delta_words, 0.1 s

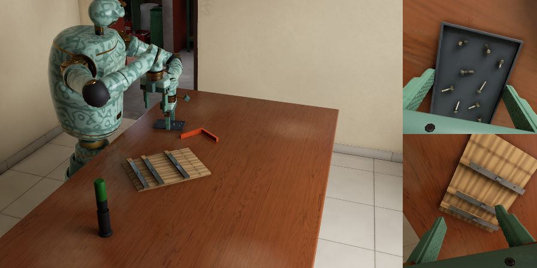R -177 677 1581, 0 100 0, 91 0 -42, 70. L -150 916 1936, 0 100 0, -15 0 -99, 96. Base. Camera 937, 0 45 89, 100 -1 0

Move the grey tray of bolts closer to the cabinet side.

R right 0 L down 4 tipaway 0 close 10
